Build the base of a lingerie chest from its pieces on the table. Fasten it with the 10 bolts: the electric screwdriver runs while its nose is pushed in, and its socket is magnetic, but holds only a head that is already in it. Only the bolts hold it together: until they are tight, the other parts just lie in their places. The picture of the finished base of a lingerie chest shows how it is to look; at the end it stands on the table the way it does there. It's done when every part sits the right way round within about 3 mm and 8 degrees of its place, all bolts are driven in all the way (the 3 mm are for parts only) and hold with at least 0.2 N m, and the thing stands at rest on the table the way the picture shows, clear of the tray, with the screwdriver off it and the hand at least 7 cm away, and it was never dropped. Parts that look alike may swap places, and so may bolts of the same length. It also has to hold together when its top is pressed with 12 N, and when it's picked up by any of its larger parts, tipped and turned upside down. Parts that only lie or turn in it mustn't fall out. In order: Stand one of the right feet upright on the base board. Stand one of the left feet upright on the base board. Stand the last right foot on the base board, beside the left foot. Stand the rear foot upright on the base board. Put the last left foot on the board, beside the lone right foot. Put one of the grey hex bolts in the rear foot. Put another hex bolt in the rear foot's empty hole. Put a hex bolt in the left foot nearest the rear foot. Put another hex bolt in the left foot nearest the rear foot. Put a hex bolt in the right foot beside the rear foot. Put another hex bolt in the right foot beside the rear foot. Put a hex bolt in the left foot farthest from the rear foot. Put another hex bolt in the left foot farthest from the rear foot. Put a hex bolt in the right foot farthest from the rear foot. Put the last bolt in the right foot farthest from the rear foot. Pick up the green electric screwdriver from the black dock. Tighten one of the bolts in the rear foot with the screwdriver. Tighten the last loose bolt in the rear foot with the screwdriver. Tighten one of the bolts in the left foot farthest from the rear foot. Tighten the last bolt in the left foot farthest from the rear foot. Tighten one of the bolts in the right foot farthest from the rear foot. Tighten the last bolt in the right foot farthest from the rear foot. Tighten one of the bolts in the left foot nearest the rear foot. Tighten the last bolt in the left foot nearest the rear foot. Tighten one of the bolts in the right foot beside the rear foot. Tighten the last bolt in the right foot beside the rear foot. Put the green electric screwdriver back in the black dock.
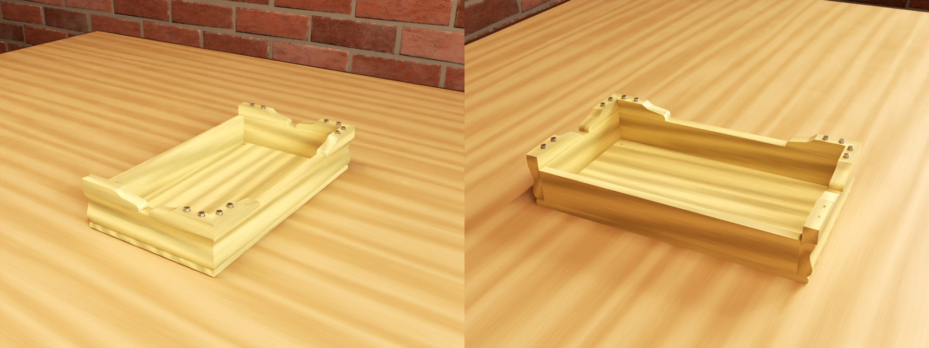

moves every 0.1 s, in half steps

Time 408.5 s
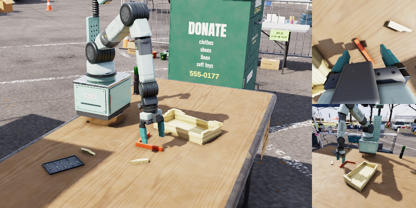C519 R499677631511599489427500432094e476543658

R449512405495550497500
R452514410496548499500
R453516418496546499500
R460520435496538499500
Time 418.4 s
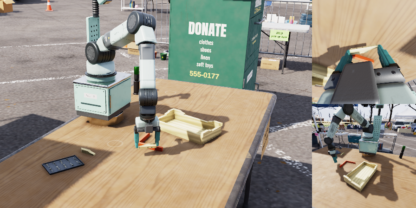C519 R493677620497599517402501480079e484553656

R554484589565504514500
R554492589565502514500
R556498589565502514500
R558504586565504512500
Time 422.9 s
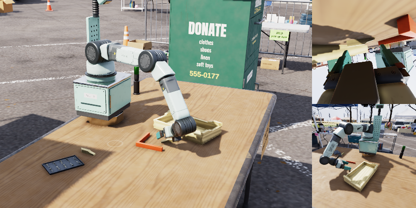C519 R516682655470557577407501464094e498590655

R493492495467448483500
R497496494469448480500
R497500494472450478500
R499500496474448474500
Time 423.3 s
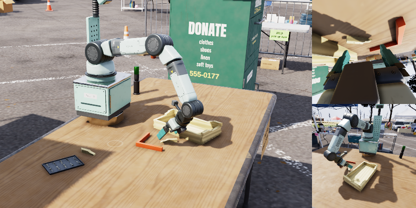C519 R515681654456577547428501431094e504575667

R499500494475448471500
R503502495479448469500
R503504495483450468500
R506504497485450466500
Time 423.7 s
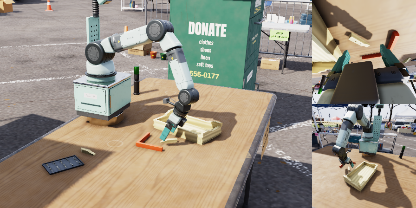C519 R515682653463591517459501409094e504561676

R508504499489450465500
R508506501493450465500
R509508503497450464500
R507510503499456468500
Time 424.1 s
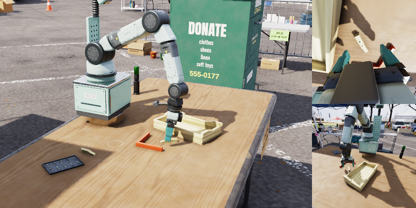C519 R516683654486599501497501400094e499551676

R507512503500464472500
R505510503501476482500
R504504501501490492500
hold
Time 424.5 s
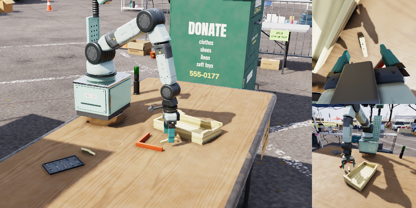C519 R518685654500600500516500401094e494550670

hold
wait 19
R500500500500500500460
R500502500500500500460
R500508498500500500460
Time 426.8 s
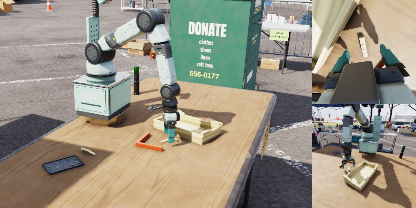C519 R518685654500600500516500401091e494550670

R500512498500500500460
R500512500500500500460
R500512500500500502466
R500512500
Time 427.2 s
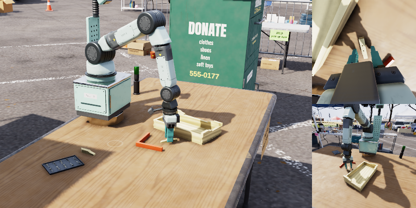C519 R518688654499600500516500401033e495552669

R500512500500500500500
R502512500
R500512500
R500510500
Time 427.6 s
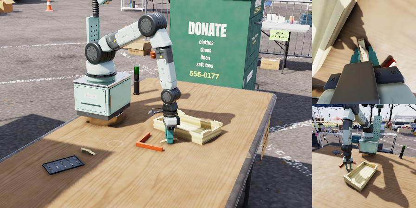C519 R518690654499600500516500401028e496555668

R500508500
R500500500
hold
hold
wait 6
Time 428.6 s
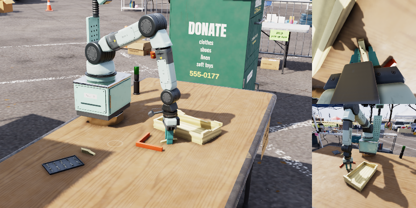C519 R518691654499600500516500401028e496555668

R500500500500500500472
hold
hold
hold
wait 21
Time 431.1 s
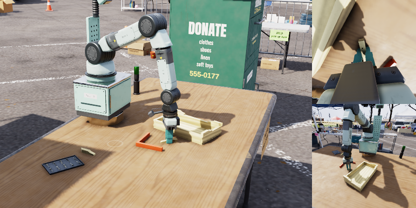C519 R518691654499600500516500401013e496555668

R499488504500506500500
R498466512500514500500
R497452521500528500500
R493450533500544500500
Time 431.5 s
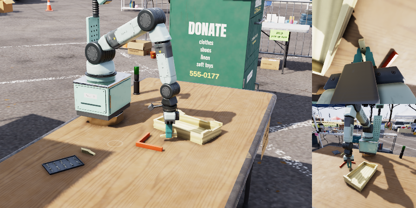C519 R517683657500600500500500400013e495549672

R492456540500556500500
R490464540500560500500
R490472542502560500500
R490476542502558500500
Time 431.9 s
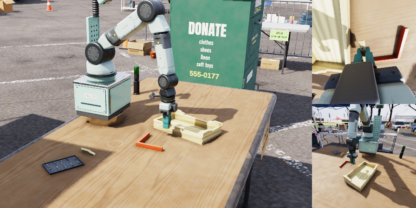C519 R515676666500600500456500410013e494541681

R490480542500558500500
R490480540500558500500
R490482542500560502500
R490486542500558502500
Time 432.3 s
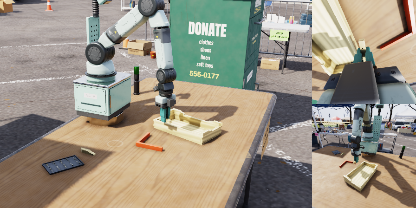C519 R513672676500600500422500438013e494536691

R490488542500558500500
R490488540500558500500
R490490542500558500500
R492490542500558500500
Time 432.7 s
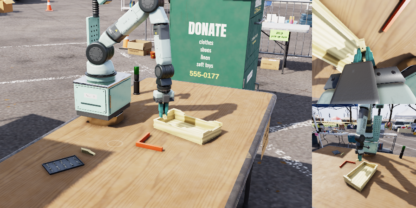C519 R511669684500600500403500477013e495533700

R490492542500558500500
R488494542500560500500
R492498540500558500500
R492500542502558500500
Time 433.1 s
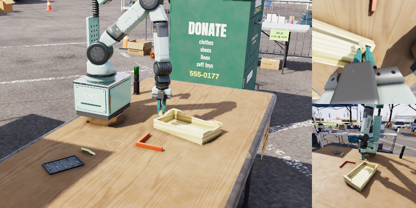C519 R509668694500600500403500522013e495531708

R490502542500558500500
R488506542500558500500
R491516536500550500500
R492528529500540500500
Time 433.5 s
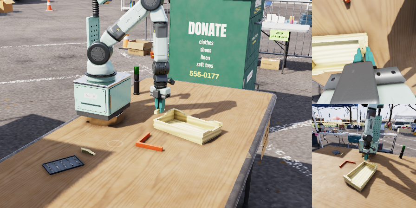C519 R507671702500600500420500560013e496531712

R495526519500526500500
hold
hold
hold
R500500500
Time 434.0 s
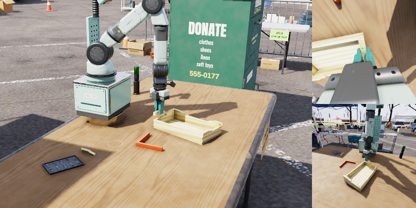C519 R506673704500600500424500566013e497534707

hold
hold
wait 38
R500504500
R500510500500500498500
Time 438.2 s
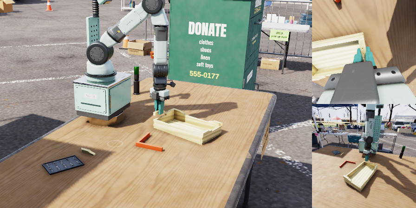C519 R506674704500600500424500565013e497534706

R502514500e500516431
R502514500
R502514500
R500512500
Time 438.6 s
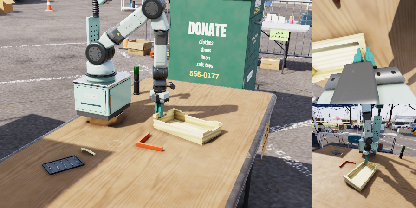C519 R507677704501600500424501565013e498538695

R500508502
R500506502
R500506500
R500504500
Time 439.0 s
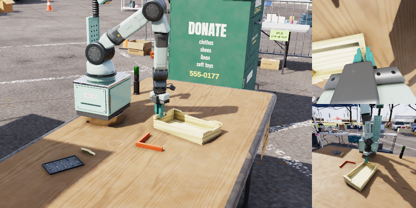C519 R507678704501600500424501565013e498539693

R500504500
hold
R500504500
R500504500
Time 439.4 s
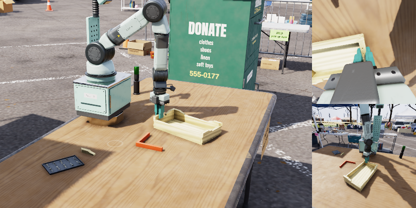C519 R507679704501600500424500565013e499540691

R500504500
hold
hold
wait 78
R500502500500500500514
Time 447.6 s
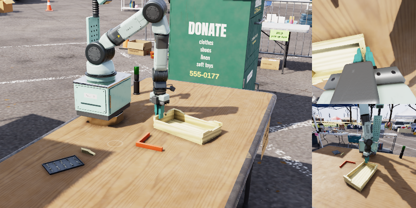C519 R507680704501600500424501565013e499541691

R500502500500500500510
hold
hold
hold
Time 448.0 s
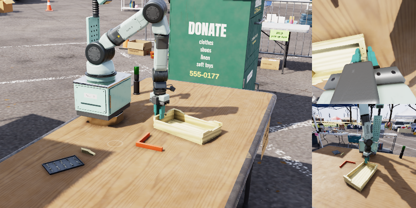C519 R507680704501600500424501565023e499541691

hold
R500498500
R500490500
R500480500
R500472500
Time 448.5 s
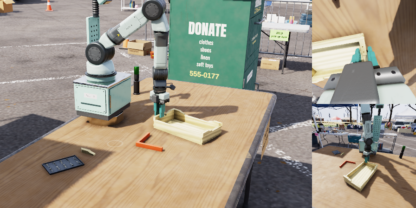C519 R507677704501600500424501565023e498538694

R498470488500494500500
R493478465500484500500
R485488442500472500500
R472496423500462500500
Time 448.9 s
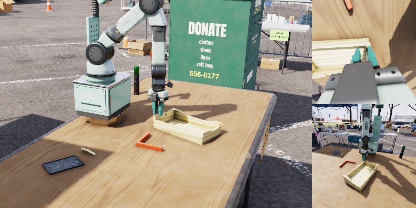C519 R504673695501600500415501553023e495533698

R462502413500458500540
R456504408500454500540
R454504410500454500540
R451504414498456500540
